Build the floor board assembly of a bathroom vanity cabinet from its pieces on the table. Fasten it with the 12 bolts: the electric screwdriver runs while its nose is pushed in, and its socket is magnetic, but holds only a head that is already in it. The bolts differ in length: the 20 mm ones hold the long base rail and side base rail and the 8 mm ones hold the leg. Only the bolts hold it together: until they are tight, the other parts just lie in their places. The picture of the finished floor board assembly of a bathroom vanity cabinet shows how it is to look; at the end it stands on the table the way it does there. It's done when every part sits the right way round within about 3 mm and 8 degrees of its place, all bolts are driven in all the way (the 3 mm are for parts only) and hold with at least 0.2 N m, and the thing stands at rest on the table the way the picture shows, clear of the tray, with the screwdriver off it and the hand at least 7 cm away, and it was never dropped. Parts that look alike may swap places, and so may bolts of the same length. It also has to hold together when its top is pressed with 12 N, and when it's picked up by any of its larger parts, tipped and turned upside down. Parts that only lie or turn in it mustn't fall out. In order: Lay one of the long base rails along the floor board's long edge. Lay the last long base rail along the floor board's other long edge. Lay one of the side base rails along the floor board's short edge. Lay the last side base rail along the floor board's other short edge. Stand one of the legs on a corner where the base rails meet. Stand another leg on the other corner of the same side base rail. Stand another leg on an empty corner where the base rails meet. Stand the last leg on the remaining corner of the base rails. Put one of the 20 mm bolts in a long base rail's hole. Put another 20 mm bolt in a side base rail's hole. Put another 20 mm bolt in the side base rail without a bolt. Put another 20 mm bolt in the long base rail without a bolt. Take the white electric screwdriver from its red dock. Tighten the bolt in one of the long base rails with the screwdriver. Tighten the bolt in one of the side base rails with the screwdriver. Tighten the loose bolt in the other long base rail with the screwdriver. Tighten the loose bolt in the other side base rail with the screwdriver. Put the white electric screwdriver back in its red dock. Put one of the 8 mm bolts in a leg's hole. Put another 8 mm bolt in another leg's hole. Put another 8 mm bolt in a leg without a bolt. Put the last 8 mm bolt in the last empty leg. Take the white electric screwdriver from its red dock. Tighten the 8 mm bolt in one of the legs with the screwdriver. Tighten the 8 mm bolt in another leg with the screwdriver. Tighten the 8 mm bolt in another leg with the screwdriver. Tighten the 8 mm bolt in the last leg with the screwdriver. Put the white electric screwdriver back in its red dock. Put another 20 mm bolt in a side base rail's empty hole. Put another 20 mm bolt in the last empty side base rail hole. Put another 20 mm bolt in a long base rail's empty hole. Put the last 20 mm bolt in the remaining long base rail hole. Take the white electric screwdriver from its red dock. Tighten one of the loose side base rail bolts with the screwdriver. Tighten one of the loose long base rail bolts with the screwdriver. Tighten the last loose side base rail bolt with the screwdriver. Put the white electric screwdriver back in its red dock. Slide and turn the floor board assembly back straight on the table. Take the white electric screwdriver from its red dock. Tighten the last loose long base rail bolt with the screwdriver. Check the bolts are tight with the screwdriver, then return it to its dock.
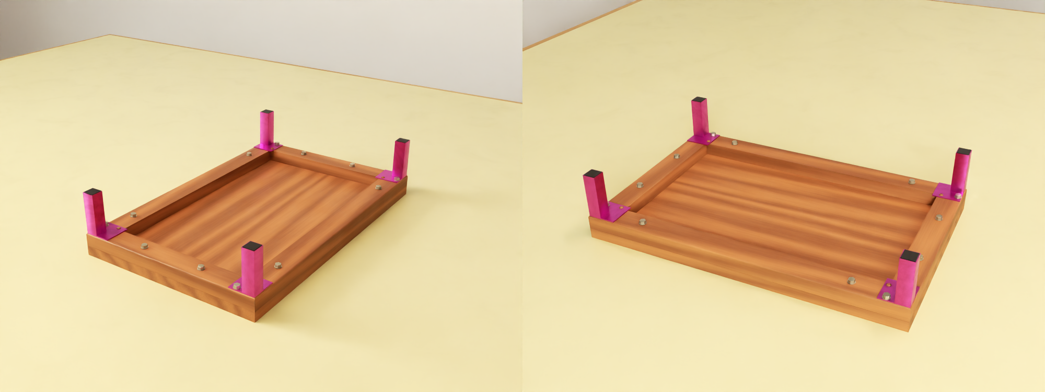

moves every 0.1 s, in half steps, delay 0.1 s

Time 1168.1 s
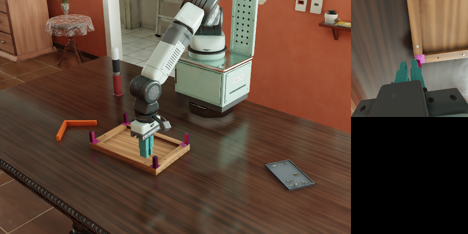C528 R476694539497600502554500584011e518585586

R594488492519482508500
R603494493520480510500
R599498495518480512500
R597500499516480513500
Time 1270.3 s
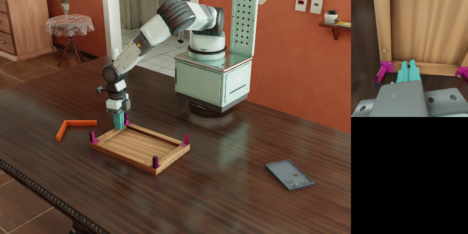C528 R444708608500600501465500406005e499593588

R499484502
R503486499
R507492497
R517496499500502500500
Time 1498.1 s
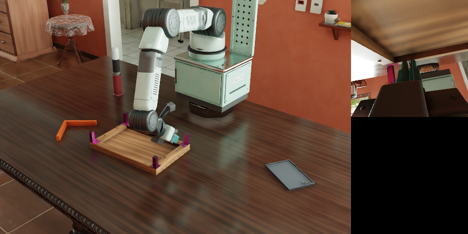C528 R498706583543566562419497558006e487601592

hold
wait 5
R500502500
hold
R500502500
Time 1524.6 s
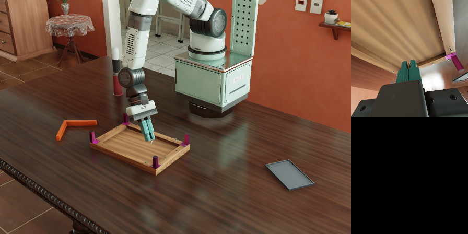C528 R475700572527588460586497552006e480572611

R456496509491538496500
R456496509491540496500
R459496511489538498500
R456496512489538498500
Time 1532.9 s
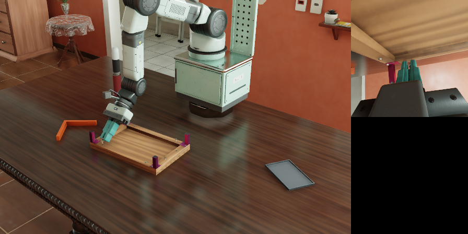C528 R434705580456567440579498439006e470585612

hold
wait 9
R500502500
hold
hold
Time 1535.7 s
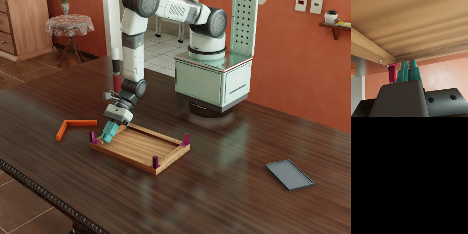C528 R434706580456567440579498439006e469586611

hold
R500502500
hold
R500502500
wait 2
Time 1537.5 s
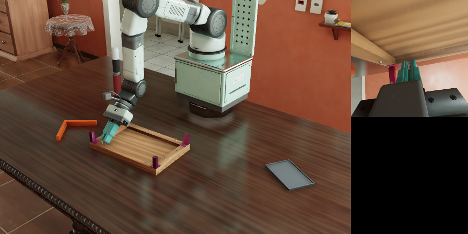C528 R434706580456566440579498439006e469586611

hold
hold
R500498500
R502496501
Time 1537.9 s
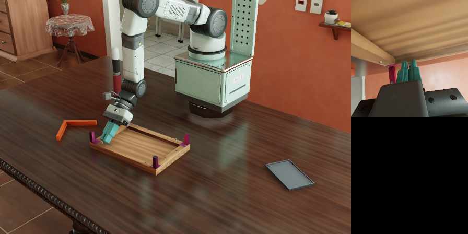C528 R434706580456566440579498439006e469586611

R501494503
R504494505501498498500
R508494510502496497500
R510494511502496497500
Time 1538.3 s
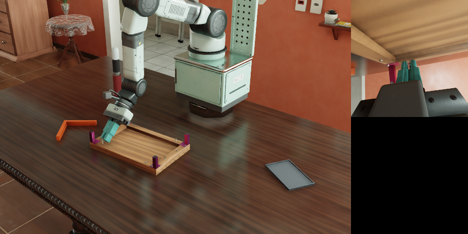C528 R434705581456567440579498439006e469585612

R510494511502498497500
R508496510502498497500
R507498507502498497500
hold
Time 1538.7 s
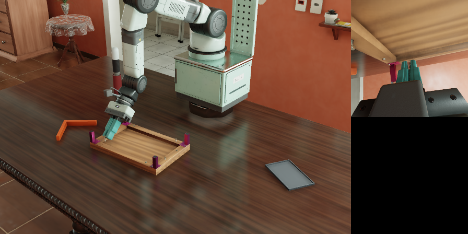C528 R436704583459569440581497441006e469583614

hold
R500500500
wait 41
R498500496
R496502495
R496502495
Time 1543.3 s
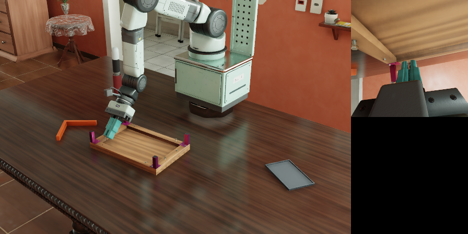C528 R436704583460569440581496441006e469582614

R496502495
R494502494
R494502494
R493502496
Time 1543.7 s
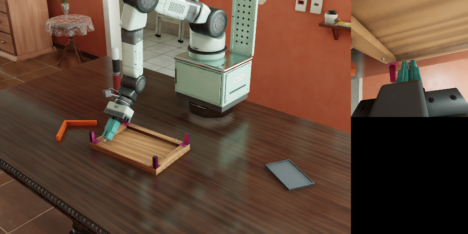C528 R435704582460570440581496441006e469583614

R494500494
R496500495
R496500495
R496502495
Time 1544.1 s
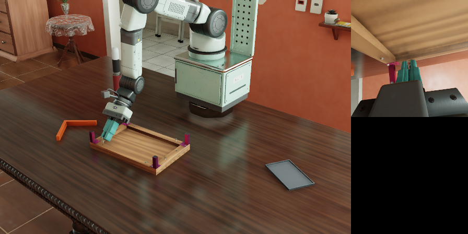C528 R434705581460569440581496441006e469583614

R496502495
hold
hold
hold
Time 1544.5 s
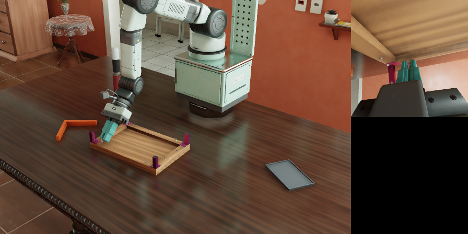C528 R433705580460569440581496441006e469584613

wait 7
R500500500500498500500
R500500500500496500500
R500500500500494500500
R500500500500494500500
hold
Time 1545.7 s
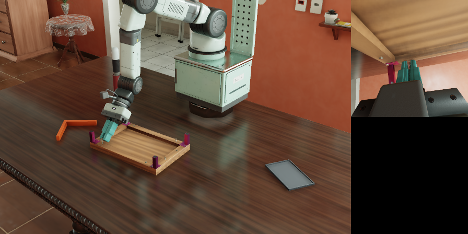C528 R433705580462569439583496444006e468584614

R500500500500498500500
hold
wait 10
R500502500
hold
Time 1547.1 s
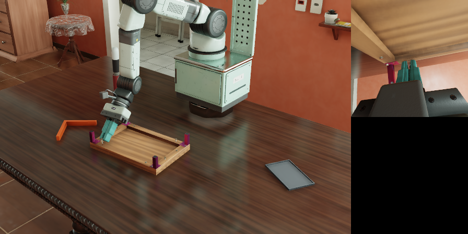C528 R433705580463569439583496445006e468584615

hold
hold
R500502500
hold
hold
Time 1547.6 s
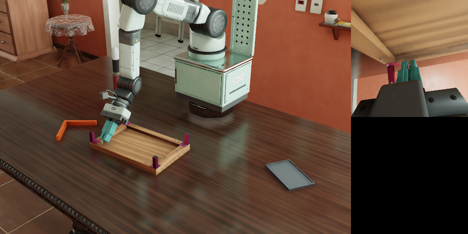C528 R433705580463569439583496445006e467584614

hold
hold
R500502500
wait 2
R500502500
hold
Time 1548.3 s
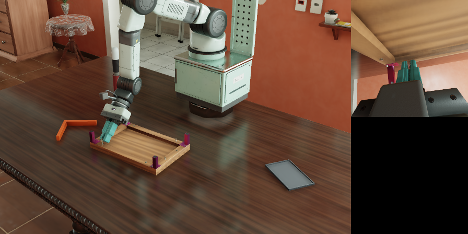C528 R433706580463569439583496445006e467584614

R500502500
R500502500
hold
R500502500
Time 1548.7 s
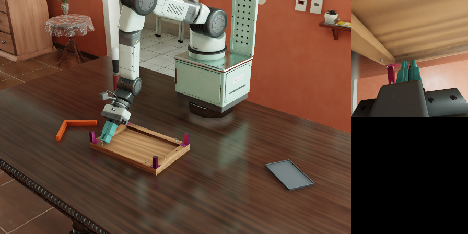C528 R433706580463569438584496445006e467585614

hold
R502504501
hold
hold
hold
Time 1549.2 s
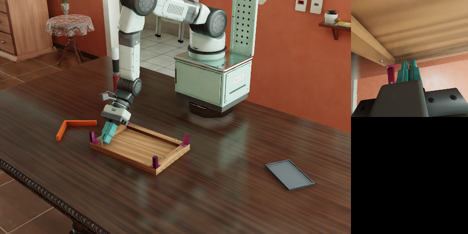C528 R433706580462569438583496445006e467585614

hold
Re513502484
R502500501500500500505
hold
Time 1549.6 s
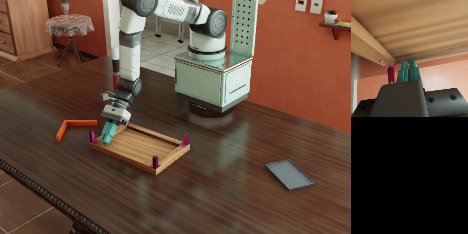C528 R433706580462569438584496445006e468586613

hold
hold
hold
hold
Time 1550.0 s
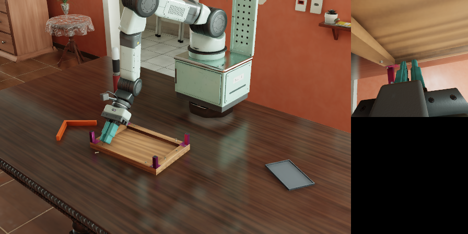C528 R433707580462569438583496445011e469586612

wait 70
R499498502
R499492502
R503482499499500497500
R506474494498498496500
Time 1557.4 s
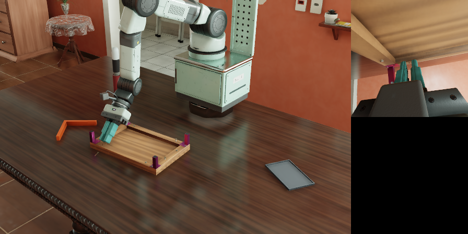C528 R433706580462569438583496445011e469585612

R509472487497494493503
R515476474494490487500
R523484460493486481500
R528490449493482474500
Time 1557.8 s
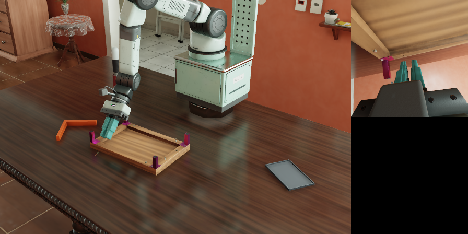C528 R435701577469569435585491448012e469580616

R532496447495480471500
R533500453500480471500
R536504464504480472500
R532506473511480472500
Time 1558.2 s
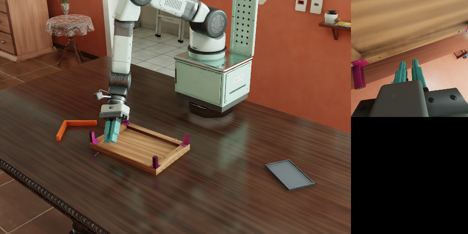C528 R442700567491571431588473460014e464580622

R525508483516482475500
R521510490521484478500
R514512500525486483500
R507514507530486486500
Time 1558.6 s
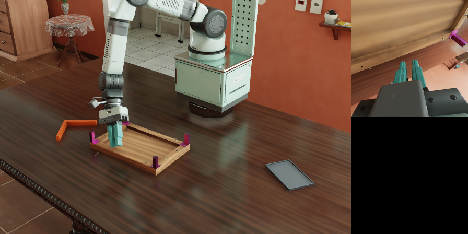C528 R447701563513578439586461468014e461581624

R496514514534490491500
R486512517535492497500
R478508519535496501500
R469504518534498506500
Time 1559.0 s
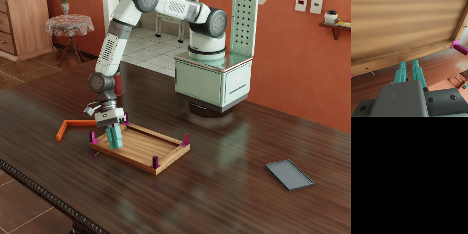C528 R446704565522589459586463465014e470583612

R460502517536500511500
R453500517532502516500
R450496515530504520500
R446492513527504520500
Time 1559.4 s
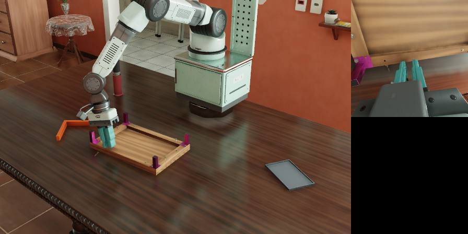C528 R439704569516597482588478459014e479587602

R454498508521502519500
R462506506516502515500
R476514504511502512500
R486520503
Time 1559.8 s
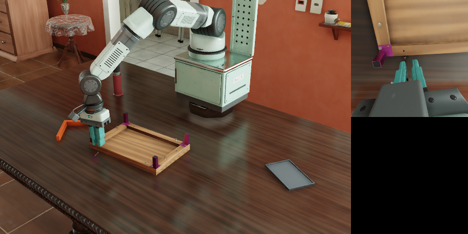C528 R429704571503600498589496454014e484592596

R494520501
R499516502
R501510498
hold
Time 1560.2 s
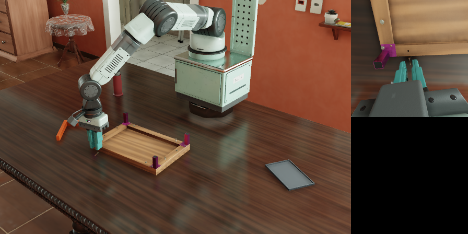C528 R427707571500600500589500454014e484596595

hold
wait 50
R502502501
R502506501
R500510500
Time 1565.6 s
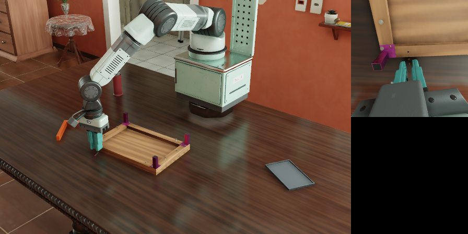C528 R428708571500600500589500454014e484596595

R499512502
R499512502
R499512502501500503500
R500512500
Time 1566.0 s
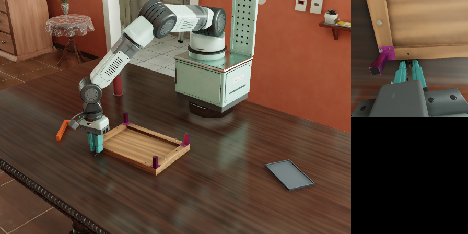C528 R428711571500600500589500454014e484598595

R502510501
R500508500
R500506500
R498506499
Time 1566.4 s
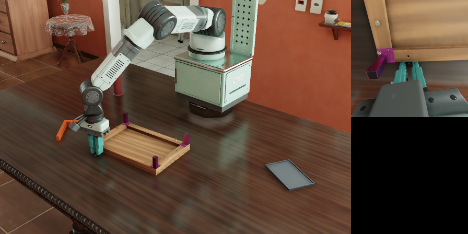C528 R428713571499600500589501454014e484599594

R498506499
R500508500
R500506500
hold
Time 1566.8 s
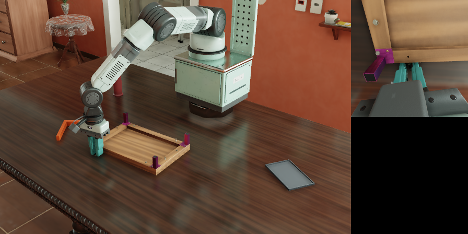C528 R428714571499600500589501454014e483600594

hold
R500502500
hold
hold
R500500500
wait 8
R500500500500500500496
hold
hold
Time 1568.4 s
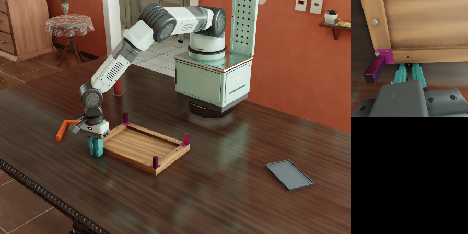C528 R427714571499600500589501454014e483601594

R500500500500500500497
hold
R500500500500500500497
hold
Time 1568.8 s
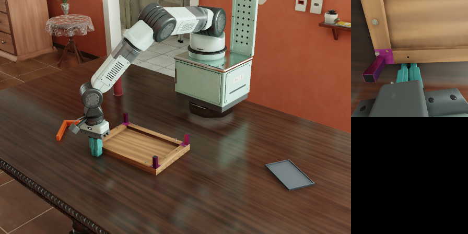C528 R427714571499600500589501454007e483601594

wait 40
R498496499
R497492498
R491484496
R482480498500502500500
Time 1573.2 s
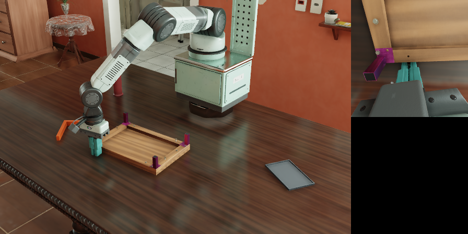C528 R427713571499600500589501454006e483600594

R468478505501506498500
R457482515501510498500
R446492532500514500500
R438498543500518500500
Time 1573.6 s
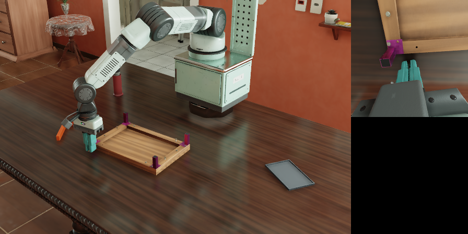C528 R421709572500600501587501451006e481601596

R433502552500520500500
R438504551500520500500
R447508549499518502500
R462512537499512502500
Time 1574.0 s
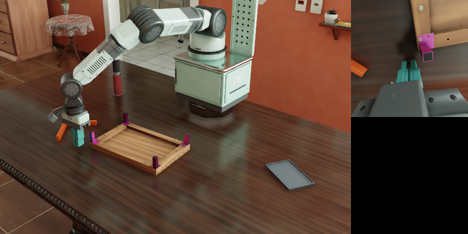C528 R408710582500600501579501439006e472605602

R476514525
R489516517500504500500
R496510507
R498506503
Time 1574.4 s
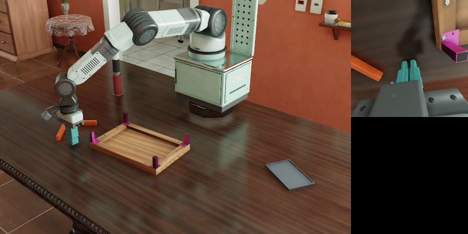C528 R403712588499600500576501435006e468608605

hold
R500502500
hold
hold
hold
